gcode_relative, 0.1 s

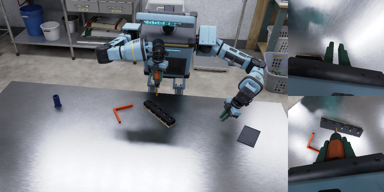R 368 -36 251, 0 0 -100, 27 96 0, 33. L 479 362 86, -4 -42 -91, 95 27 -17, 13. Base. Camera 1673 74 1133, -78 -11 -61, -14 99 0

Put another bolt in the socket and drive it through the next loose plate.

T1 G91 G1 X0.0 Y0.0 Z0.0 A0.0 B0.0 C0.0 S0.2
T2 G91 G1 X5.6 Y22.7 Z-2.6 A4.5 B-1.4 C-4.5 S13.3
